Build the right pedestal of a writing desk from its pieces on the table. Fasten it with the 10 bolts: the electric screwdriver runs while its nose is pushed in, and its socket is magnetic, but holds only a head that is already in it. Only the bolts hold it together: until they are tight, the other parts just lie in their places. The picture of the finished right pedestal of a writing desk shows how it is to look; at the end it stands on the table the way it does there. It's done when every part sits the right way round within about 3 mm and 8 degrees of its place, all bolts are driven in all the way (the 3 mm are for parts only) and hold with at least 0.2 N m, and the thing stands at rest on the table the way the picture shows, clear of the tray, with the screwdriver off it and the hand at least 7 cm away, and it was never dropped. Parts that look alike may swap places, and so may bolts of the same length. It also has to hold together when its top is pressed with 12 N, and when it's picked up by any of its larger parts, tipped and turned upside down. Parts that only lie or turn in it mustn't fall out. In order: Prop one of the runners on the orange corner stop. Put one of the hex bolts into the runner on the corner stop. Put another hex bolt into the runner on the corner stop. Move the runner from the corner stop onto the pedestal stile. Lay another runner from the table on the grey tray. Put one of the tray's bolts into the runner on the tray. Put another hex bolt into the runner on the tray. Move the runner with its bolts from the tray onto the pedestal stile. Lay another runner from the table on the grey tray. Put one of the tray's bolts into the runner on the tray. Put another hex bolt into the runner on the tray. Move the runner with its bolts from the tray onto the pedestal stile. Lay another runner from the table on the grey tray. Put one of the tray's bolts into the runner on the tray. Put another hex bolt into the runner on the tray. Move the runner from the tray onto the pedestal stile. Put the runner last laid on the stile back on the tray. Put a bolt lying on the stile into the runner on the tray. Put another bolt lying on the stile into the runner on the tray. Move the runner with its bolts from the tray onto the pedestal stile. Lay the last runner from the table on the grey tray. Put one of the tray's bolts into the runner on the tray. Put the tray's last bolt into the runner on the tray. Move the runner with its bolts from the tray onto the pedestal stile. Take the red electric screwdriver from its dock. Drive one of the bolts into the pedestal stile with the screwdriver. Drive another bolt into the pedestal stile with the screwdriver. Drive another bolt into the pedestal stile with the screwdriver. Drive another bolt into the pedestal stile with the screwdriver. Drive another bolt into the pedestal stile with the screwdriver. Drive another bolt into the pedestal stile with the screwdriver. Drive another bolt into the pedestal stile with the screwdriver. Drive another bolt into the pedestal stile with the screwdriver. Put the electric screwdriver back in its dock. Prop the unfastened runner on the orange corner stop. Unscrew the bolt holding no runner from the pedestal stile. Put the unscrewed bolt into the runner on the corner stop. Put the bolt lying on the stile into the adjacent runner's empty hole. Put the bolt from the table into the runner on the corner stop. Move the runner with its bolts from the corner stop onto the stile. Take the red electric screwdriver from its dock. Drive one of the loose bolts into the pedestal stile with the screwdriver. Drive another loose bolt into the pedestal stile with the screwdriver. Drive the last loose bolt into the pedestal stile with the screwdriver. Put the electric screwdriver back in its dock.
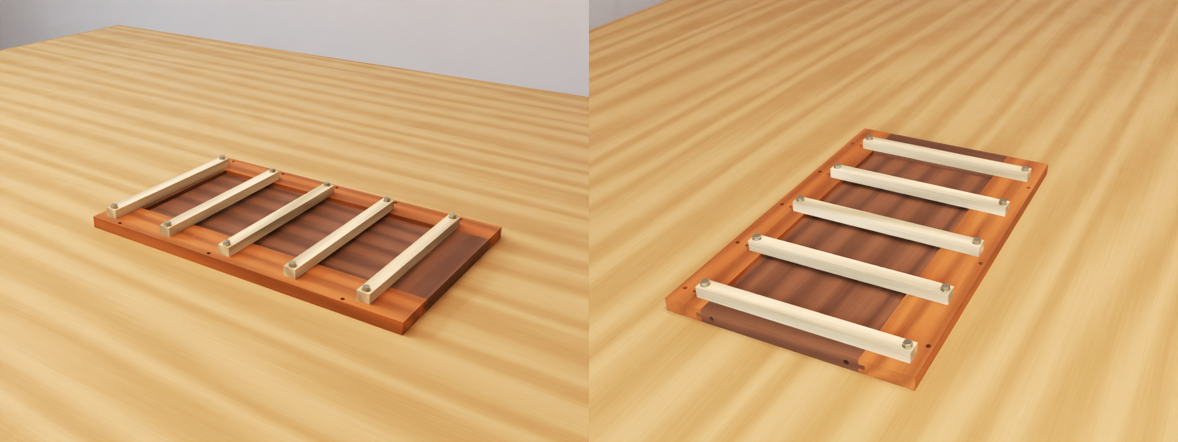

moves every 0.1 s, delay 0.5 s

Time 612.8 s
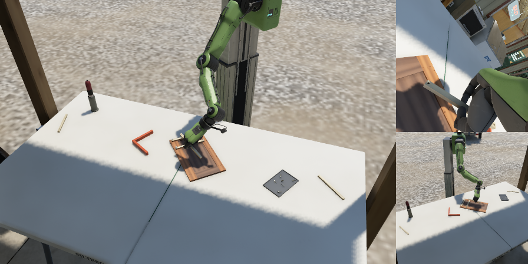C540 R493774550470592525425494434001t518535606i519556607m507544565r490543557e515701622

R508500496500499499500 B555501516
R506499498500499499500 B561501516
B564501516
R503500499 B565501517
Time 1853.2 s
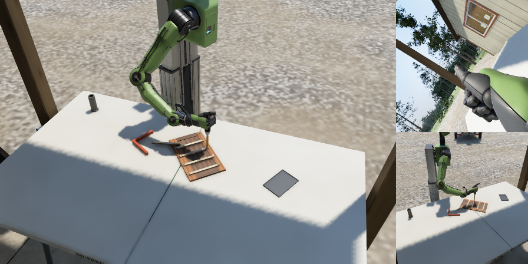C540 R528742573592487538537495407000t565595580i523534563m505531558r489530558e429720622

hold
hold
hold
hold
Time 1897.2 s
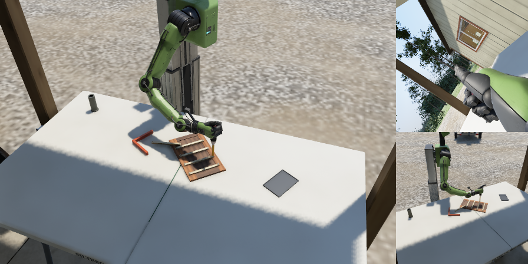C540 R536744554597487521520493402000t565595580i523534563m505531558r489530557e441727618

hold
hold
R498505498
hold
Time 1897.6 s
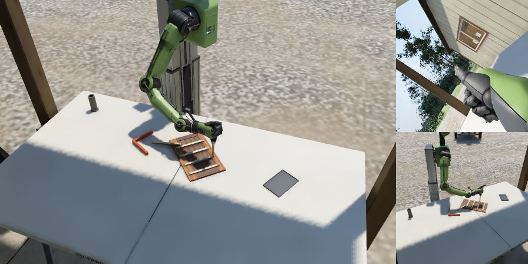C540 R536744554597488520520493402000t565595580i523534563m505531558r489530557e441728618

hold
hold
R498505499
hold
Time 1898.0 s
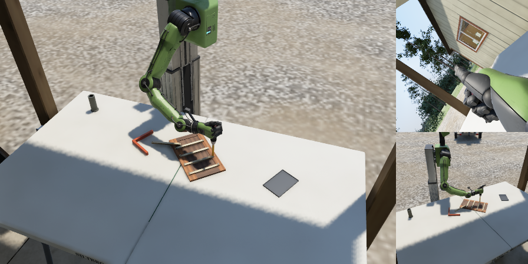C540 R536744554597488520520493402000t565595580i523534563m505531558r489530557e441728618

hold
hold
R499505498
hold
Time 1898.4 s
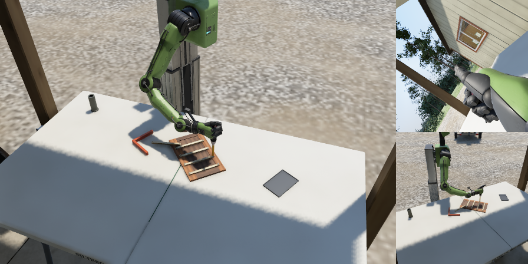C540 R536744554597487520520493402000t565595580i523534563m505531558r489530557e441728618

R499505499501501499500
hold
hold
hold
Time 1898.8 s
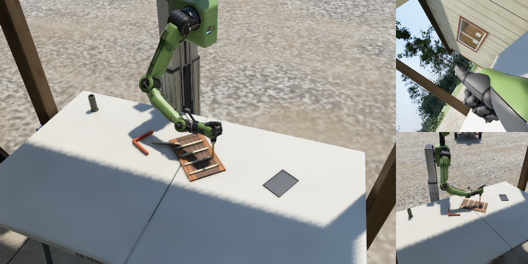C540 R536744554597487520519493402000t565595580i523534563m505531558r489530557e441728618

hold
hold
hold
hold
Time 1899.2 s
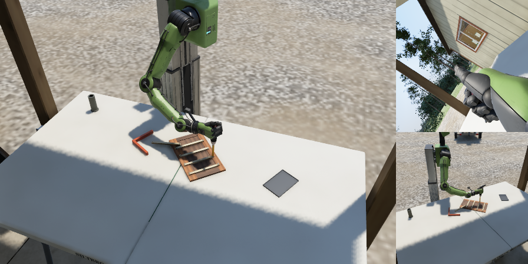C540 R536744554597488520519493402000t565595580i523534563m505531558r489530557e441728618

hold
hold
R499505498
hold
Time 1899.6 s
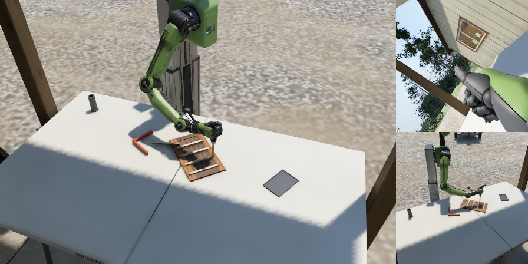C540 R536744554597488520519493402000t565595580i523534563m505531558r489530557e441728619

hold
R498505499
hold
Rr500503495
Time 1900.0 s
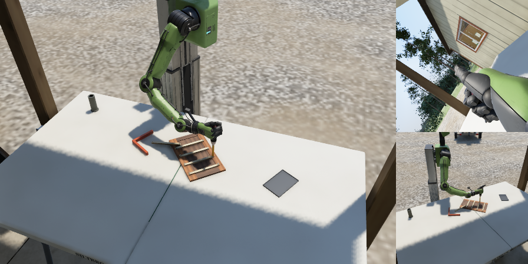C540 R536745554597487520519493402000t565595580i523534563m505531558r489530557e441728619

hold
hold
R499506498
hold
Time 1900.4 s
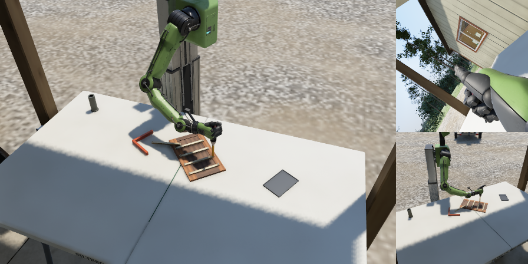C540 R536745554597487520519493402000t565595580i523534563m505531558r489530557e441728618

R499506499501501499500
hold
hold
hold
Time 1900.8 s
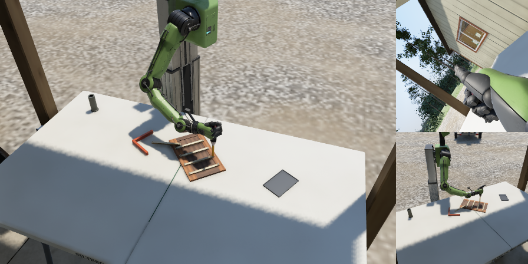C540 R536745554597487520519493402000t565595580i523534563m505531558r489529557e441728619

hold
hold
hold
hold
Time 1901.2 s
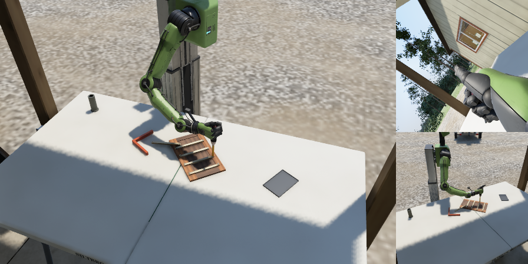C540 R536745554597488520519493402000t565595580i523534563m505531558r489529557e441728619

hold
hold
hold
hold
